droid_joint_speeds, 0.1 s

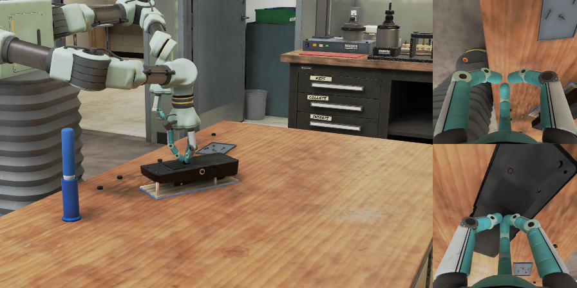R joints 78 -1 -91 62 -133 99 72, 563 50 83, 3 0 -100, -77 63 -3, 0, tips 0 -14 145, 5 2 145, -4 2 145. L joints 106 66 -127 123 106 -80 -81, 380 345 120, 0 0 -100, 94 34 0, 12, tips 0 14 133, 12 -7 133, -12 -7 133. Torso joints 373. Base. Camera 1162 -1546 576, -29 92 -26, 95 30 0

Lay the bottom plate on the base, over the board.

[0.01, 0.01, 0.00, -0.02, 0.01, 0.00, -0.03, 1.00, 0.000, 0.000, 0.000, 0.000, 0.000, 0.000, 0.000, 0.000, 0.000, 0.00, -0.01, 0.00, -0.01, 0.01, 0.00, 0.00, 0.92, 0.000, 0.000, 0.000, 0.000, 0.000, 0.000, 0.000, 0.000, 0.000, -0.001, 0.000, 0.000, 0.00]
